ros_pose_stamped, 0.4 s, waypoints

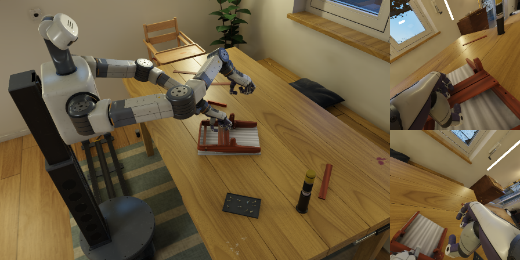R 742 -169 291, 0 -1 -100, 87 -50 0, 24, tips 17 19 106, 17 74 107, 7 43 75, -10 40 66, -21 39 59. L 667 -109 58, 6 -27 -96, -87 46 -19, 21, tips 17 -22 106, 17 -72 107, 6 -43 74, -10 -40 66, -22 -40 59. Base. Camera 125 -1159 1037, 27 73 -63, 91 -40 -7
right_pose: {position: {x: 0.7419, y: -0.1687, z: 0.2909}, orientation: {x: 0.866, y: 0.500, z: -0.001, w: 0.003}}
right_gripper: {position: 0.0244}
right_thumb: {thumb_x: 0.0167, thumb_y: 0.0195, thumb_z: 0.1064}
right_index: {index_x: 0.0168, index_y: 0.0744, index_z: 0.1074}
right_middle: {middle_x: 0.0066, middle_y: 0.0434, middle_z: 0.0746}
right_ring: {ring_x: -0.0096, ring_y: 0.0401, ring_z: 0.0657}
right_little: {little_x: -0.0208, little_y: 0.0389, little_z: 0.0594}
left_pose: {position: {x: 0.6665, y: -0.1086, z: 0.0582}, orientation: {x: 0.501, y: -0.854, z: 0.133, w: 0.042}}
left_gripper: {position: 0.0209}
left_thumb: {thumb_x: 0.0165, thumb_y: -0.0217, thumb_z: 0.1062}
left_index: {index_x: 0.0167, index_y: -0.0719, index_z: 0.1074}
left_middle: {middle_x: 0.0061, middle_y: -0.0434, middle_z: 0.0740}
left_ring: {ring_x: -0.0100, ring_y: -0.0400, ring_z: 0.0658}
left_little: {little_x: -0.0216, little_y: -0.0395, little_z: 0.0591}
base: {forward: 0.0000, left: 0.0000, turn_left: 0.000}

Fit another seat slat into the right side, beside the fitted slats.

right_middle: {middle_x: 0.0066, middle_y: 0.0434, middle_z: 0.0747}
right_ring: {ring_x: -0.0096, ring_y: 0.0402, ring_z: 0.0658}
right_little: {little_x: -0.0207, little_y: 0.0395, little_z: 0.0587}
left_pose: {position: {x: 0.6641, y: -0.1072, z: 0.0710}, orientation: {x: 0.501, y: -0.854, z: 0.133, w: 0.042}}
left_gripper: {position: 0.0222}
left_thumb: {thumb_x: 0.0160, thumb_y: -0.0206, thumb_z: 0.1058}
left_index: {index_x: 0.0161, index_y: -0.0729, index_z: 0.1073}
left_middle: {middle_x: 0.0061, middle_y: -0.0432, middle_z: 0.0739}
left_ring: {ring_x: -0.0100, ring_y: -0.0399, ring_z: 0.0658}
left_little: {little_x: -0.0215, little_y: -0.0393, little_z: 0.0592}
